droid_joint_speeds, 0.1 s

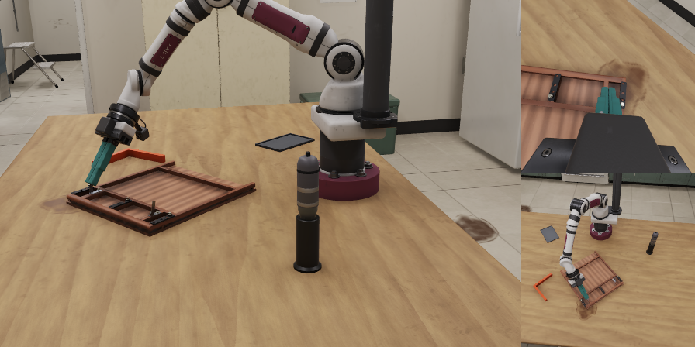R joints 17 55 86 55 44 -127, 553 -24 811, 46 44 -77, 69 -72 -1, 0. Camera 360 1285 1254, -13 -94 -33, -99 14 -2

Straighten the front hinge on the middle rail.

[0.00, 0.01, 0.00, 0.01, 0.00, -0.01, 1.00]
